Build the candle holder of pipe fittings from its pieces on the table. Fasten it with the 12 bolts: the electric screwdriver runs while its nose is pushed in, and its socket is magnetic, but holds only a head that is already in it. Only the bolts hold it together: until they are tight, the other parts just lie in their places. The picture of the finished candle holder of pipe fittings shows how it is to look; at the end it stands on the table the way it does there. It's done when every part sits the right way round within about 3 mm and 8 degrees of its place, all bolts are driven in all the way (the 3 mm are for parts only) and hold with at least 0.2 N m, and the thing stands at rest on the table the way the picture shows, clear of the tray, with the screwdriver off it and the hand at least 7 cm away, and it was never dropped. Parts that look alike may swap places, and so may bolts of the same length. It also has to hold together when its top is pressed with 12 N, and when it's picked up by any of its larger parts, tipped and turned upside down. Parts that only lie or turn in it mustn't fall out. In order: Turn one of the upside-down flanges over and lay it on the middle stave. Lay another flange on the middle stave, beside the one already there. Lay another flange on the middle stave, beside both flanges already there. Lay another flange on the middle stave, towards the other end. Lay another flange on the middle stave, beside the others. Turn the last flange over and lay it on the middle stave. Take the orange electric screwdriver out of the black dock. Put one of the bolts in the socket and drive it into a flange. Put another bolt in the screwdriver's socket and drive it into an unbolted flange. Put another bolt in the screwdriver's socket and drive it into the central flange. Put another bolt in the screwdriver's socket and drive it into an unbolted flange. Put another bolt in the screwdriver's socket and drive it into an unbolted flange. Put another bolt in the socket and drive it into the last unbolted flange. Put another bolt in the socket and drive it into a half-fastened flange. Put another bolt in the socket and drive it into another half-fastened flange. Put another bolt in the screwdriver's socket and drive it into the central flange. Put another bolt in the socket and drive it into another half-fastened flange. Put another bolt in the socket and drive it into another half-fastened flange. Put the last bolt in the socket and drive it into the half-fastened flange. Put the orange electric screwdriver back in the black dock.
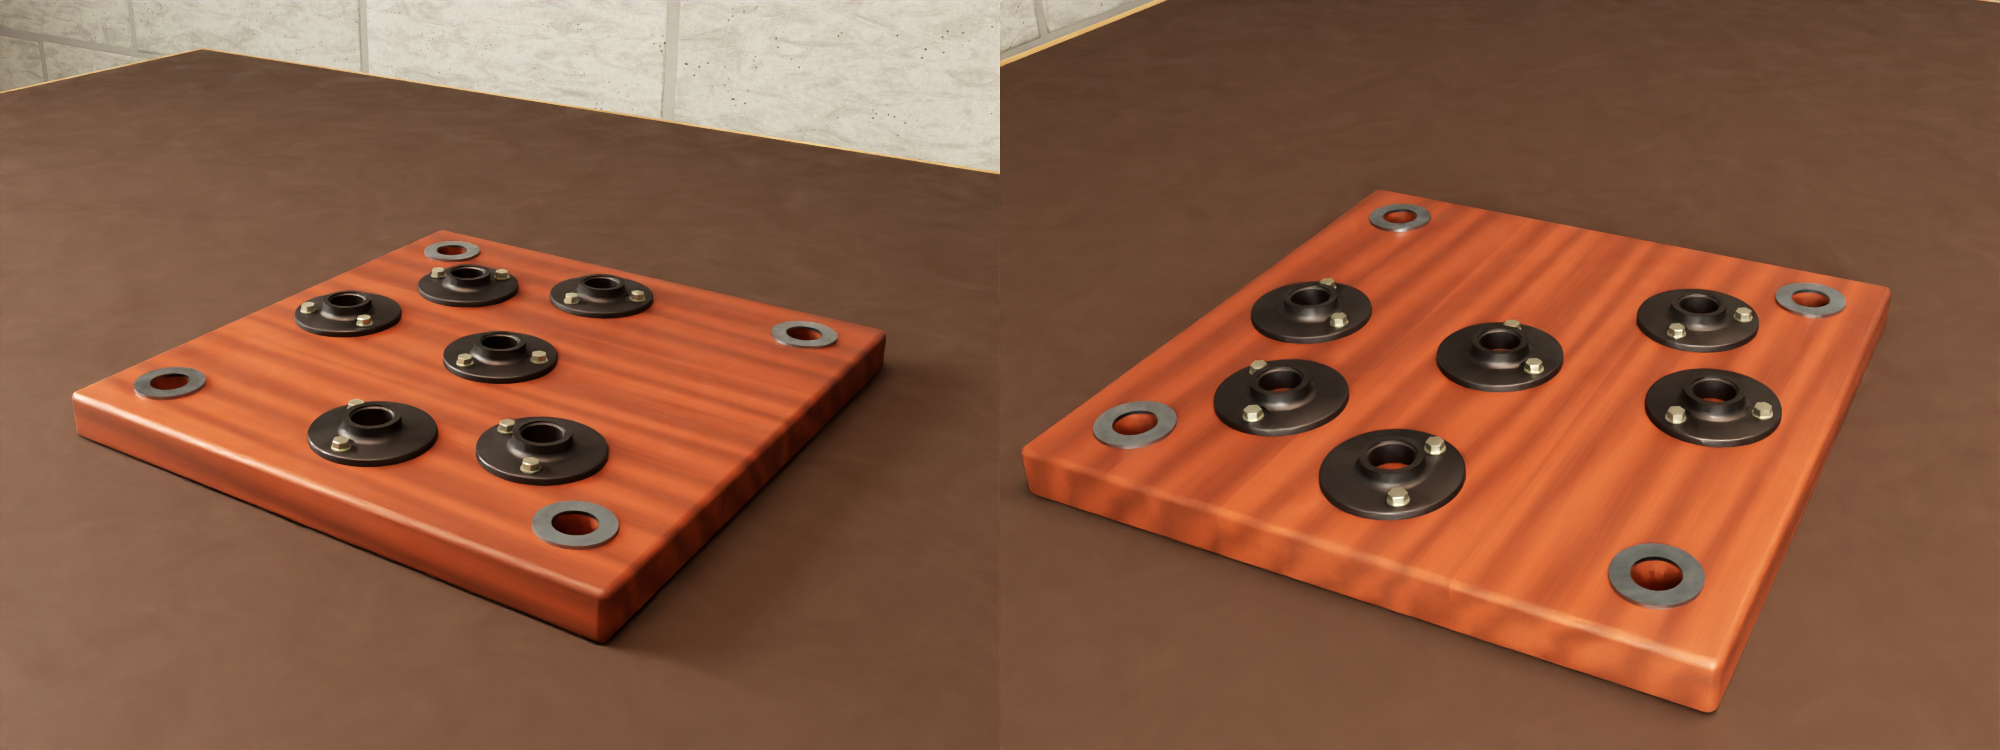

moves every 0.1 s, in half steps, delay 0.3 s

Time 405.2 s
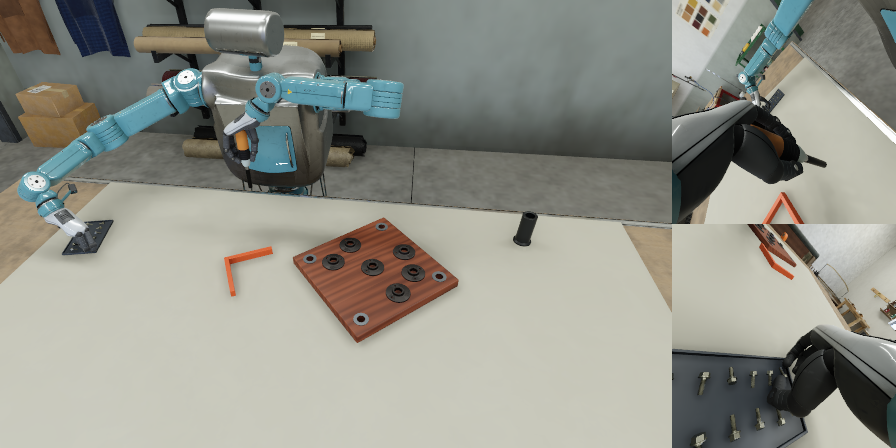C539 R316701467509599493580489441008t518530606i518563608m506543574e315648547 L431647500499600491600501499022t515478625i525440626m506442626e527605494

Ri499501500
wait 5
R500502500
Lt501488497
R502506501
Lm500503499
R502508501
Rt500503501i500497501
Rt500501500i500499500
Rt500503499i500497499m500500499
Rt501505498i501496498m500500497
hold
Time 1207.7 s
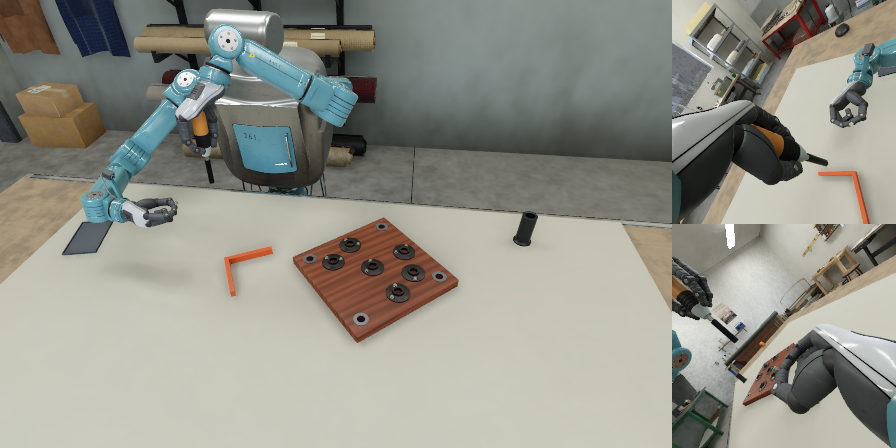C539 R398656458592501539539501408000t519540606i519553608m507544564e333663532 L421611452504600494567502574021t515477624i524439625m506444625e496604488

R521492494504500493500 L482488497497502501500
R507496498501500496500
L498498499
R500502500 L500500500499500502500
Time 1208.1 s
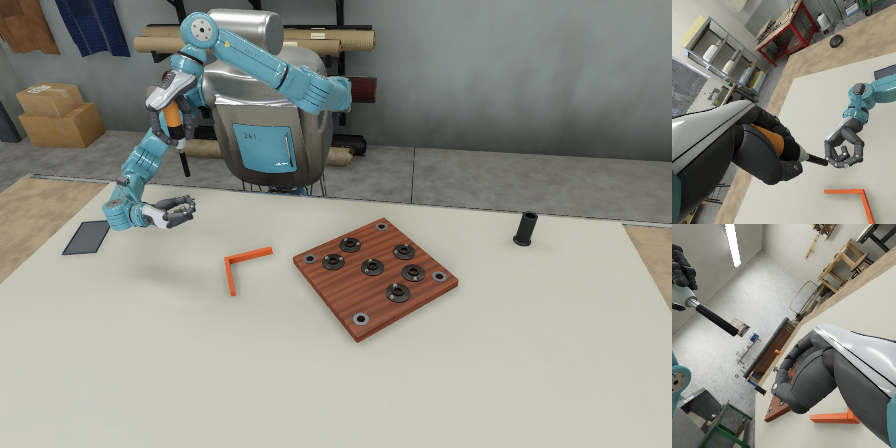C539 R409651455590485540540501409000t519540606i519553608m507544564e343666528 L411605450505600492571502570021t515477624i524439625m506444625e482597492

R500500500
hold
hold
L500498500
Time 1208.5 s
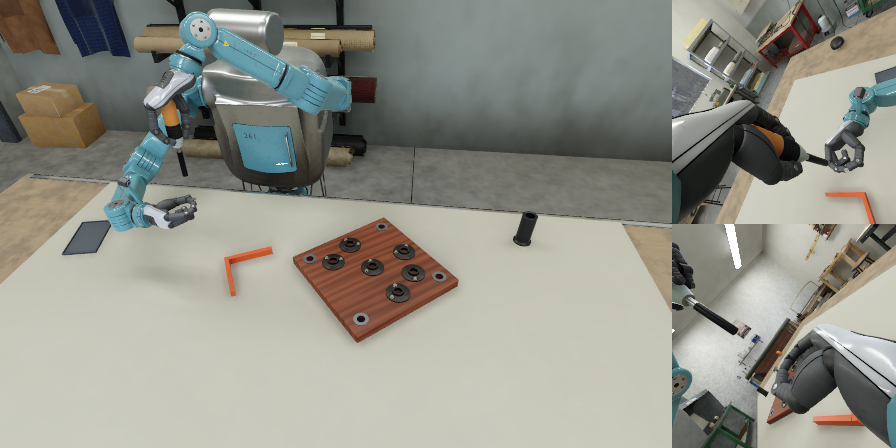C539 R410651454590484540540500409000t519540606i519553608m507544564e344667527 L410605450504600491571503570021t515477624i524439625m506444625e481597492

hold
hold
hold
hold
hold
hold
hold
hold
hold
hold
Ri500498499
hold
hold
hold
hold
hold
hold
hold
hold
hold
hold
hold
Lt501490498
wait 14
L500502500500498500500
L501508503500494500500
L501524503499488502500
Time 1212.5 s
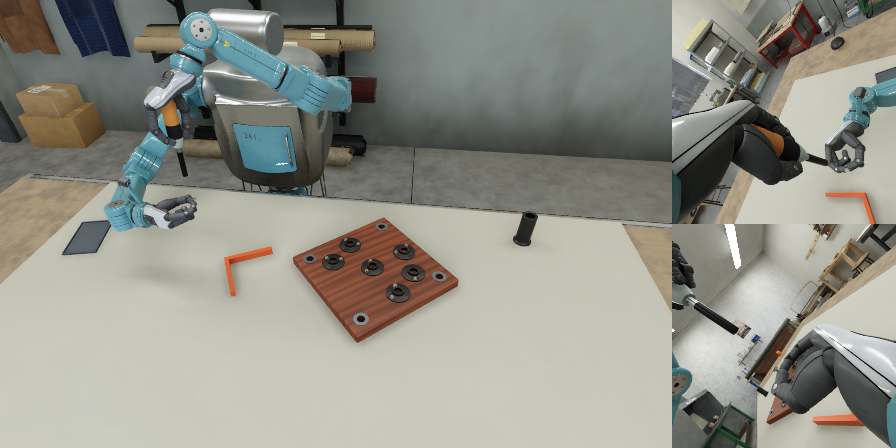C539 R410651454590484540540500409000t519540606i519553608m507544564e344666527 L410605450504600491571503570021t515477624i524439625m506444625e482597492

L503538505499482504500
L503548505499478504500e523522488
L503550505499476504500
L501542503499480502500
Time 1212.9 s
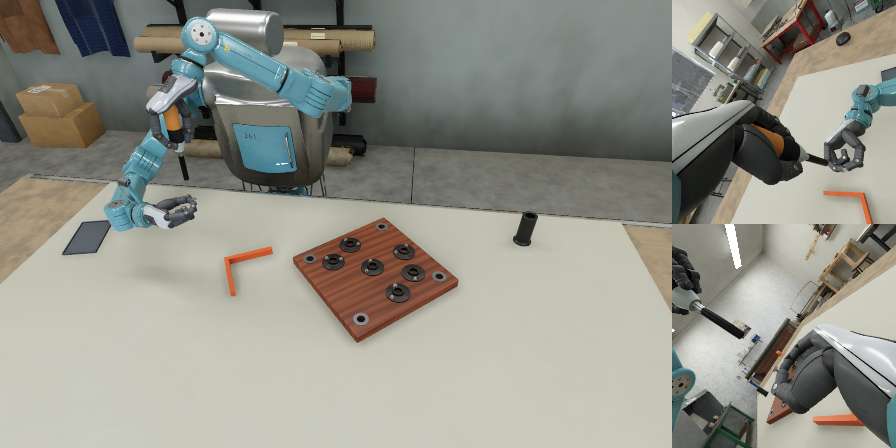C539 R410651454590484540540500409000t519540606i519553608m507544564e344666527 L410609450503600491566504575021t515477624i524439625m506444625e483599491

L500532500500488500500
L499520502
L499508502
hold
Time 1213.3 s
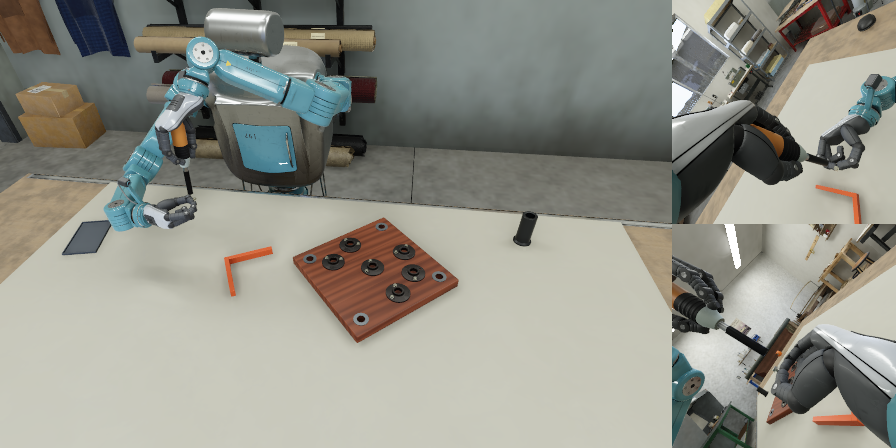C539 R410651454590484540540500409000t519540606i519553608m507544564e344666528 L411618451502600491554507584021t515477624i524439625m506444625e487604489

hold
hold
hold
hold
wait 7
